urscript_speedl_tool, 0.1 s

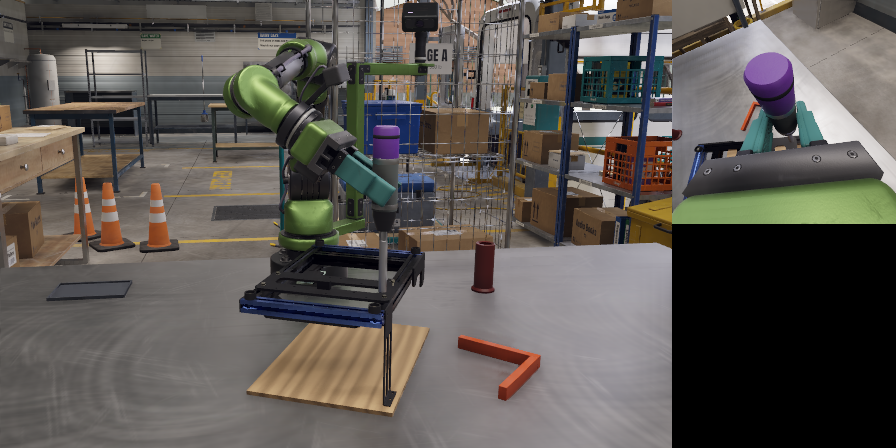R 63 142 813, 80 56 -22, -25 -2 -97, 35. Camera 431, 0 22 97, 100 0 0

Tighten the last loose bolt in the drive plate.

speedl(in_tool([0.024, 0.006, -0.010, 0.00, 0.00, 0.00]), a=5)
rq_move(184)
